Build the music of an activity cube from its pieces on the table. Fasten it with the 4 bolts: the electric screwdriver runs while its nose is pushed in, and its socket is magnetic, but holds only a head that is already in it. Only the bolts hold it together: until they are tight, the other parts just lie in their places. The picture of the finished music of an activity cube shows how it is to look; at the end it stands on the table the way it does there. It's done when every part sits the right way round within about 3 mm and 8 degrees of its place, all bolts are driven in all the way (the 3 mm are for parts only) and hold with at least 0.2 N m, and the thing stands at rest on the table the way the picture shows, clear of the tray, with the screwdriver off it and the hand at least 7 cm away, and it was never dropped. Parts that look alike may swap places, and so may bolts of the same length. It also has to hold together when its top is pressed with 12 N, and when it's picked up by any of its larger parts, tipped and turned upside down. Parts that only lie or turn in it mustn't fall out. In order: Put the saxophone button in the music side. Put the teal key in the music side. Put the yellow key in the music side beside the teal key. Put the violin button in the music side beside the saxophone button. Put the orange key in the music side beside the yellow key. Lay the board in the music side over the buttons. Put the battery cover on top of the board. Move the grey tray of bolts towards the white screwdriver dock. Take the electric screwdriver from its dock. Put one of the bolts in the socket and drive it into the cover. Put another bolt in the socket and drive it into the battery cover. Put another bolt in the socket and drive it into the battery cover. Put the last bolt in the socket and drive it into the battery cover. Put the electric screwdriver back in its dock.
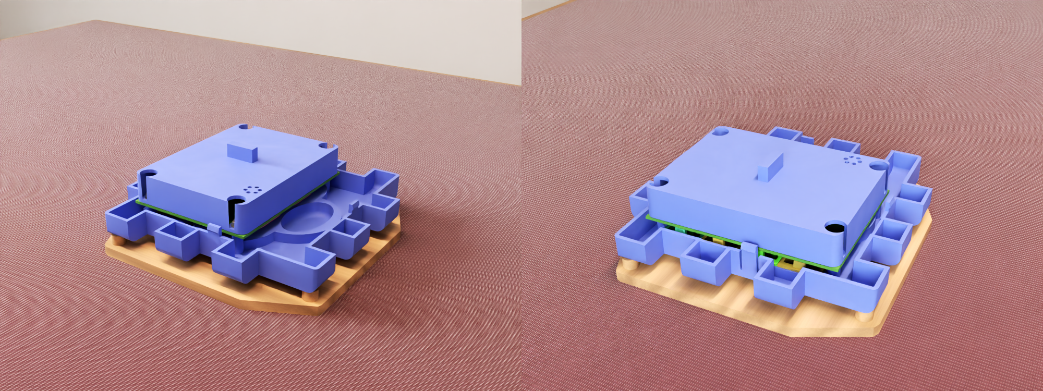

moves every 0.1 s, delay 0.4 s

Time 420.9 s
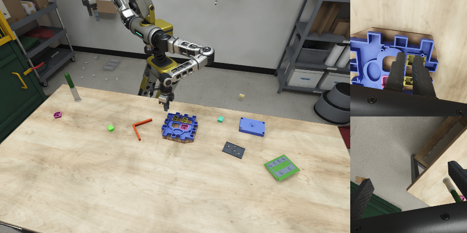C545 R361631623500600501562500421110e378597690 L486715481500600499539501592013e547647523

L454494492500507500500
L454497491500507500500e460499475
L455500492500507500500
L455503493500507500500
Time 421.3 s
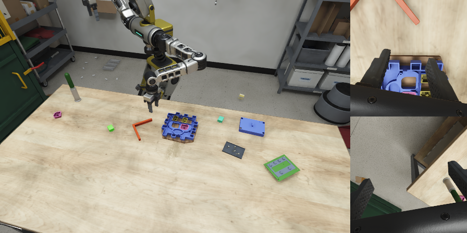C545 R361631623500600501562500421110e378597690 L466711478500600499550501586053e534648509

L454505492500507500500e457501484
Re501502499 L454505492500507500500
L454504492499507501500e456501490
L455505493499508501500
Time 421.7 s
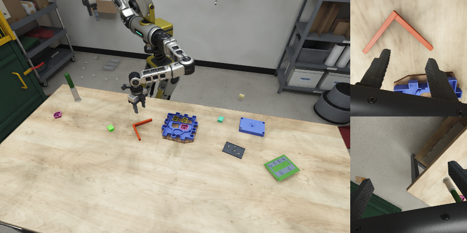C545 R361631623500600501562500421110e378596690 L444710474500600500560500580053e512649495

L455507493500508501500
L457514493500508500500
L460518492500509500500
L466522493499510500500
